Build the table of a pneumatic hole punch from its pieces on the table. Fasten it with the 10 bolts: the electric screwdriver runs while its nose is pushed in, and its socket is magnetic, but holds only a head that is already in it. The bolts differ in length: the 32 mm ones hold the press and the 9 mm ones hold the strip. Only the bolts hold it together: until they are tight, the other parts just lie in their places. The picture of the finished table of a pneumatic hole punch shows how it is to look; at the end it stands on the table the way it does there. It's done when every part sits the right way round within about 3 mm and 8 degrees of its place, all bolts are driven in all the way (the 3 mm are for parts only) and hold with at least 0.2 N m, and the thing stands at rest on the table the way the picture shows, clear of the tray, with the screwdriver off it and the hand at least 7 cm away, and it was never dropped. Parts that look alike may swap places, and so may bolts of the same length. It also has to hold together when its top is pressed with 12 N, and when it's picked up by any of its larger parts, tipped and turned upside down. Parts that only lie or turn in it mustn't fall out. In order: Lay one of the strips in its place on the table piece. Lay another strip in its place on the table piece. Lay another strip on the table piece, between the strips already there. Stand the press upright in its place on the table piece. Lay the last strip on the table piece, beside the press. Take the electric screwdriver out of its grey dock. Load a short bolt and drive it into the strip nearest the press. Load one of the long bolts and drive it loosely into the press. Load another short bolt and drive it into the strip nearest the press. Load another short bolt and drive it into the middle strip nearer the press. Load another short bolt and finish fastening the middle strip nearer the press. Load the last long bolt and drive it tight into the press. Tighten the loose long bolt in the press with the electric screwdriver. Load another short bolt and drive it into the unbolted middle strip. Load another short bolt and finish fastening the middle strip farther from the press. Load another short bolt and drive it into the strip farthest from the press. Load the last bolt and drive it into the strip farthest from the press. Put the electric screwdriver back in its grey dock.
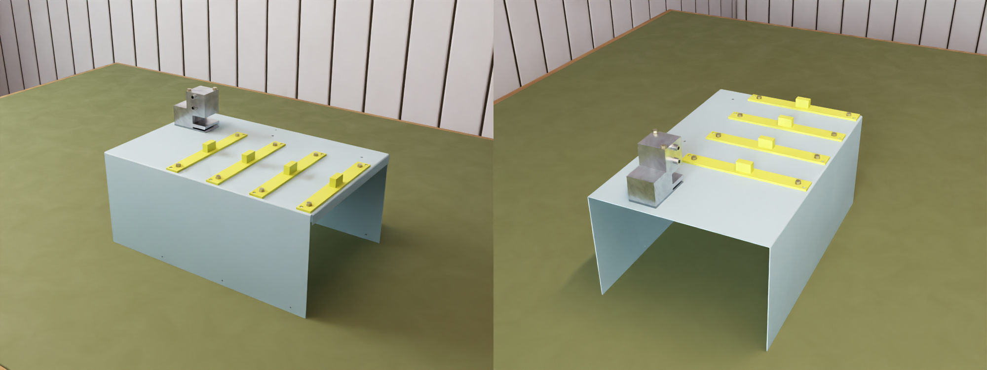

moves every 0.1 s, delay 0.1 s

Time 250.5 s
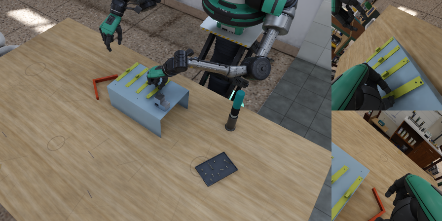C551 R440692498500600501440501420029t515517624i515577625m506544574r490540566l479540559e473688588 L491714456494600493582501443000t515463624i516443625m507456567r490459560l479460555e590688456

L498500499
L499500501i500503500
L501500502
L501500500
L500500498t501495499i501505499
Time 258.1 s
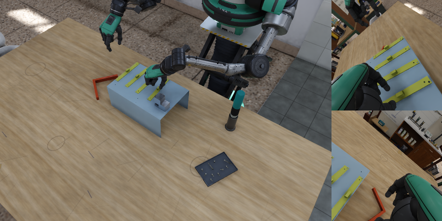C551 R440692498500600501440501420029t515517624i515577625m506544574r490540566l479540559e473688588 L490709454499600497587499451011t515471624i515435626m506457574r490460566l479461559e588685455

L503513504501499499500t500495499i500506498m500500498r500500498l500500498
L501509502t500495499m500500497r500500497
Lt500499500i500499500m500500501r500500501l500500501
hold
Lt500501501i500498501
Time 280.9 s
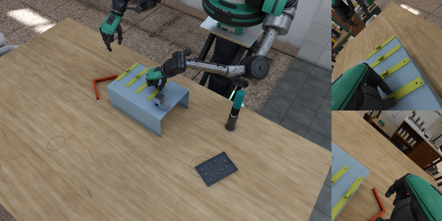C551 R441691498500600501440501420029t515517624i515577625m506544574r490540566l479540559e473688588 L491715456498600495584499446000t515466625i517447625m506456567r490459560l478459555e589688457

L501501500
hold
L499501501
Lt501491498
hold
hold
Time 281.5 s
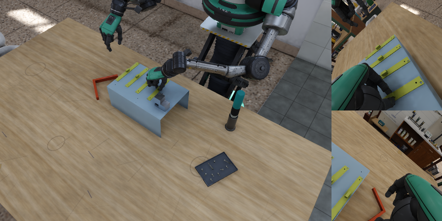C551 R441692498500600501440501420029t515517624i515577625m506544574r490540566l479540559e473688588 L491715456498600495584499446000t515465625i516446625m506456567r490459560l478459555e589688456

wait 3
Lt501492498i501503499
Lt500497499i500501499
Lt500501500i500499500
Lt500501500
L499501501t500502500i500498500
Lt500502500i499497500
Lt500504500i499495500
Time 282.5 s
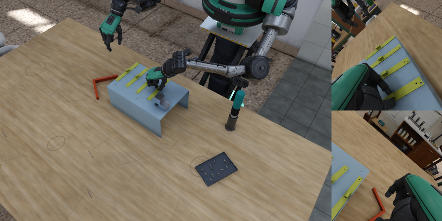C551 R440692498500600501440501420029t515517624i515577625m506544574r490540566l479540559e473688588 L491715456498600495584499446002t515467626i517445625m506456567r490459560l478459555e589688456

Lt501505499i499493500m500500502r500500502l500500502
Lm500499504r500501504
Lt501503499r500501505
L500500500t500503499i499497500m500500502r500501503l500500502
L500494500m500500502r500500502l501501503
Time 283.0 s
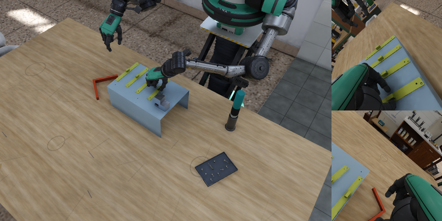C551 R440692498500600501440501420029t515517624i515577625m506544574r490540566l479540559e473688588 L491715456498600495584499446010t515471624i516438625m506455571r490460564l478459557e589688457

L499487500t500501500i499496500
L496478495t500499501i500498501m500500502r500500501
L493473488
L489473481
L485478477m500501501
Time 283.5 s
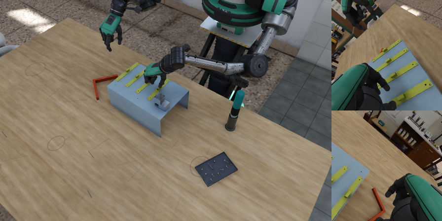C551 R440692498500600501440501420029t515517624i515577625m506544574r490540566l479540559e473688588 L488706453497600495584500446012t515472625i515434626m507456573r490460566l479460559e586684455

L486483479
L490488484
L495493491
L499497496
hold
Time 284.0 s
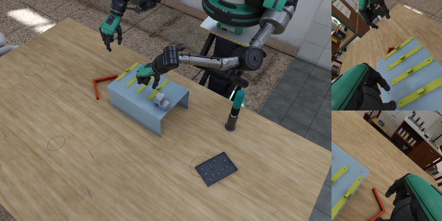C551 R440692498500600501440501420029t515517624i515577625m506544574r490540566l479540559e473688588 L483700445498600496584499446011t515472625i515434626m507457574r490460566l479460559e578674454

hold
hold
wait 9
L503503503
L506507508501499499500
L509512512
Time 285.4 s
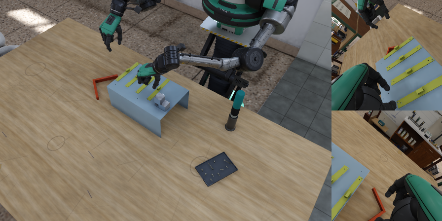C551 R440692498500600501440501420029t515517624i515577625m506544574r490540566l479540559e473688588 L484701446498600495584500446011t515472625i515434626m507457574r490460566l479460559e579675454

L511515515501498499500
L513518517501498499500e517518499
L515519517502498498500t500499500i500502500
L513519514
L509519511501499499500t500498500i500503500
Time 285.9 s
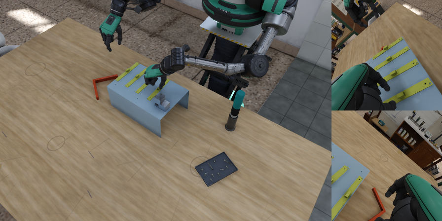C551 R440692498500600501440501420029t515517624i515577625m506544574r490540566l479540559e473688588 L490709454500600498586499449011t515471625i515435626m507457574r490460566l479460559e586684454

L505516506t500498500
L502512502
L500507500
hold
Li500499500
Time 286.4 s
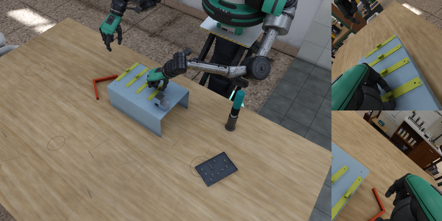C551 R440692498500600501440501420029t515517624i515577625m506544574r490540566l479540559e473688588 L492715456500600498586499450007t515469625i515438626m507457574r490460566l479460559e590688456

Lt499498500i500503500
Lt500494500i501507500
hold
L501502499t500494500i501508499
Lt500494500i501504499
Lt500498499i501506498
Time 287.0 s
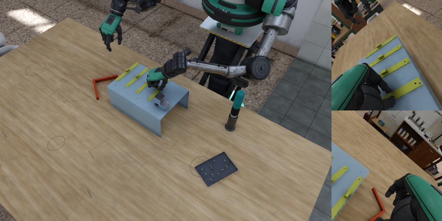C551 R440692498500600501440501420029t515517624i515577625m506544574r490540566l479540559e473688588 L492715456500600498586499450000t515464625i516442627m507457574r490460566l479460559e590688456

Lt500495498i501510497m500500499r500500499l500500499
Lt500494498i501510498m500500497r500500497l500500497
Lt500493498
L501501500i501507498m500500497r500500497
L500500500m500500497r500500497l500500498
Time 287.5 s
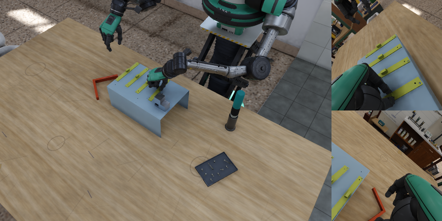C551 R440692498500600501440501420029t515517624i515577625m506544574r490540566l479540559e473688588 L492715456500600498586499450000t515463625i516446626m507457571r490460563l479460557e590688456

Lt501493498m500500497r500499498
Ll500499498
Lr499499499
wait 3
L500499500m500499499
L500497500
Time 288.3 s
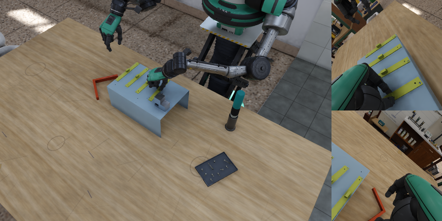C551 R440692498500600501440501420029t515517624i515577625m506544574r490540566l479540559e473688588 L492715456501600498586498450000t515463625i516445626m507457568r490459560l479459554e590688456

L500494499
L500491499
L500492500
hold
hold
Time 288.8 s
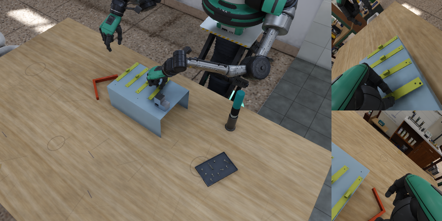C551 R440692498500600501440501420029t515517624i515577625m506544574r490540566l479540559e473688588 L492712456501600498586498450000t515463625i516445626m507456567r490459560l479459554e589687455

L500499500
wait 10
L500501501500501500500
L499502502499503501500
L498502503498505502500
L498502502498505502500
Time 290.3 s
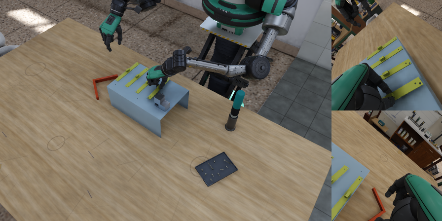C551 R440692498500600501440501420029t515517624i515577625m506544574r490540566l479540559e473688588 L492713456500600497585499447000t515463625i516445626m507456567r490459560l479459554e589687455

L499503501499503502500
L500502500499502501500
L500502501
hold
hold
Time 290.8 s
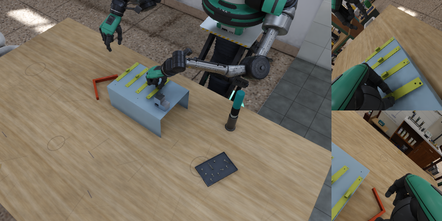C551 R440692498500600501440501420029t515517624i515577625m506544574r490540566l479540559e473688588 L491714457497600495583499444000t515463625i516445626m507456567r490459560l479459554e589687456

L499500499
hold
L501500501
L502500501
L501500498
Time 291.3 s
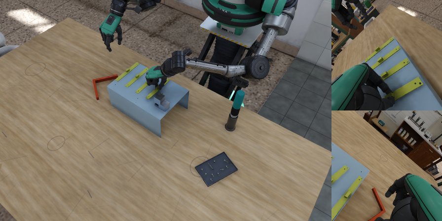C551 R440692498500600501440501420029t515517624i515577625m506544574r490540566l479540559e473688588 L491714457497600495583499444000t515463625i516445626m507456567r490459560l479459554e589687456

L501500498
L502499501
L502500502
L500500500
L499501499
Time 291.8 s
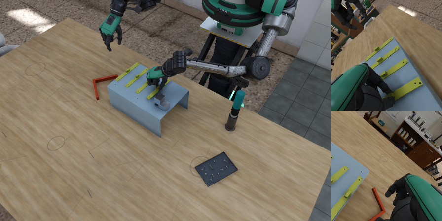C551 R440692498500600501440501420029t515517624i515577625m506544574r490540566l479540559e473688588 L492714456498600495583499444000t515463625i516445626m507456567r490459560l479459554e589688455

hold
L499501501
L498500502
hold
L499500501
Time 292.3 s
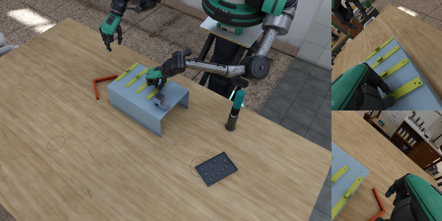C551 R440692498500600501440501420029t515517624i515577625m506544574r490540566l479540559e473688588 L491715457498600495583499444000t515463625i516445626m507456567r490459560l479459554e589687456

L501501500
L502501499
Lt501494498
L501500499
hold
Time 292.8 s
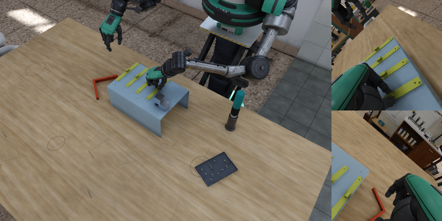C551 R440692498500600501440501420029t515517624i515577625m506544574r490540566l479540559e473688588 L491715457497600495583499444000t515463625i516445626m507456567r490459560l479459554e589688456

L500500500
hold
hold
L500500500
hold
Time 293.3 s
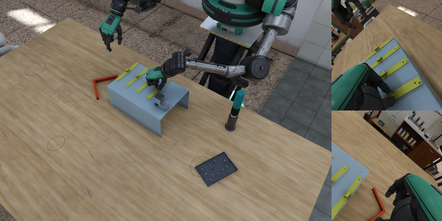C551 R440692498500600501440501420029t515517624i515577625m506544574r490540566l479540559e473688588 L491715457498600495583499444000t515463624i516445626m507456567r490459560l479459554e589688456

hold
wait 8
L500499500
hold
L501499499
Li501507498
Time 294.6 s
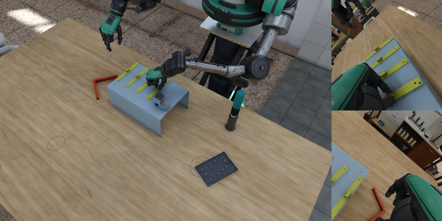C551 R440692498500600501440501420029t515517624i515577625m506544574r490540566l479540559e473688588 L491715457498600495583499444000t515463624i516445626m507456567r490459560l479459554e589688456

L501500499
hold
L499500500
L498499501
Li501507498
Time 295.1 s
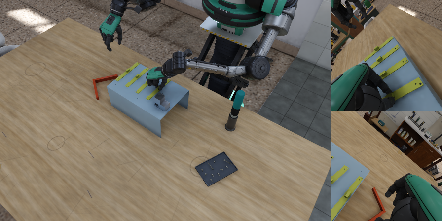C551 R440692498500600501440501420029t515517624i515577625m506544574r490540566l479540559e473688588 L491715456498600495583499444000t515463625i516446626m507456567r490459560l479459554e589688456

L500500500
hold
L501500499
hold
hold
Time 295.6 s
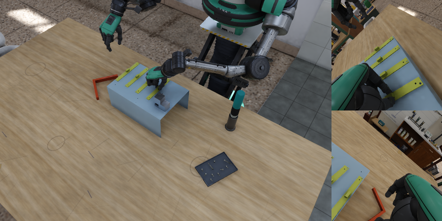C551 R440692498500600501440501420029t515517624i515577625m506544574r490540566l479540559e473688588 L491715457498600495583499444000t515463625i516446626m507456567r490459560l479459554e589688456

hold
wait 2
Lt501494499i501506498
Lt500497499i500503499
Lt500500499i500499500
Lt500501500
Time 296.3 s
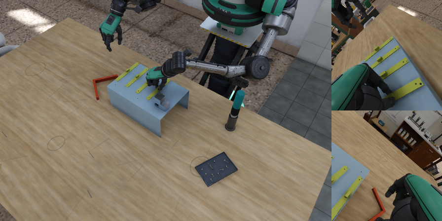C551 R440692498500600501440501420029t515517624i515577625m506544574r490540566l479540559e473688588 L491715456498600495583499444000t515464625i516446626m507456567r490459560l479459554e589688456

Lt500502500i500498500
L500500500t500502500i500498500
Lt500504500i499496500
Lt500507500i499491500m500501503r500500502l500500502
Lt500504500i499493499m500501505r500501504l500501504
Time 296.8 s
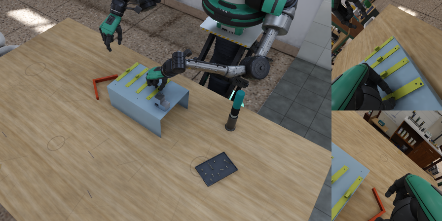C551 R440692498500600501440501420029t515517624i515577625m506544574r490540566l479540559e473688588 L491715456498600495583499444003t515467625i516443626m507456567r490459560l479459554e589688456

Lt500501500r500501505
Lm500501503l500501503
Lm500500502
hold
L500495501m499499501r500500501
L500488501t500501500i500499500
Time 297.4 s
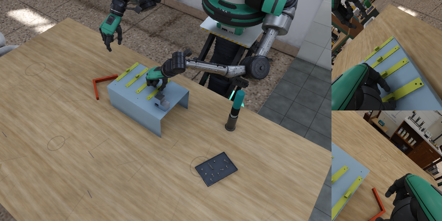C551 R440692498500600501440501420029t515517624i515577625m506544574r490540566l479540559e473688588 L491715456498600495583499444009t515470625i515436625m507457573r490460565l479461559e589688456

L496479496
L492473488i500499500
L488472481t500501500
L486476477
L486483479
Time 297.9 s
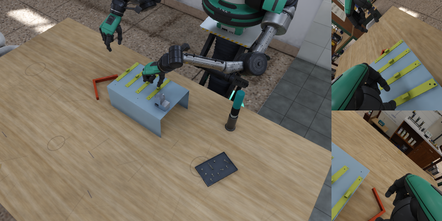C551 R440692498500600501440501420029t515517624i515577625m506544574r490540566l479540559e473688588 L488705452498600495583499444011t515471625i515435625m506456574r490460566l479461559e584681454

L489489484
L494495491
hold
L500499500
hold
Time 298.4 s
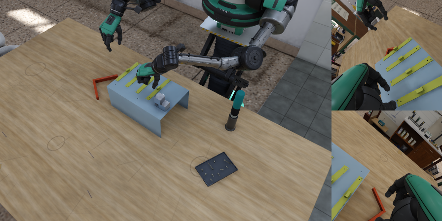C551 R440692498500600501440501420029t515517624i515577625m506544574r490540566l479540559e473688588 L483699445498600495583499444011t515472625i515435625m506456574r490460566l479461559e578674454

hold
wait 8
L503503503
L506507507501499499500
L510513511
L512516514502500499500
